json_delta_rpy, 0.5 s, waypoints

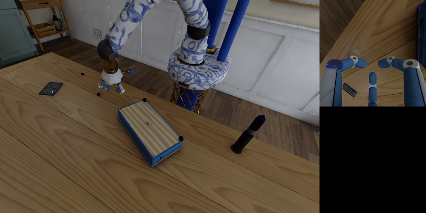R 430 -257 98, -26 -24 -94, 89 32 -33, 29, tips 0 -23 132, 20 11 133, -19 11 132. Base. Camera 890 211 577, -67 -30 -68, -48 87 9

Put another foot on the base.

{"arm": {"position": {"x": 18.8, "y": -77.0, "z": -30.3}, "rotation": {"roll": -2.5, "pitch": 14.5, "yaw": 14.7}, "thumb": {"thumb_x": 0.0, "thumb_y": 0.7, "thumb_z": 0.1}, "index": {"index_x": -0.5, "index_y": -0.4, "index_z": -0.1}, "middle": {"middle_x": 0.9, "middle_y": -0.8, "middle_z": -0.1}}, "base": {"forward": -0.1, "left": -0.5, "turn_left": 0.0}}
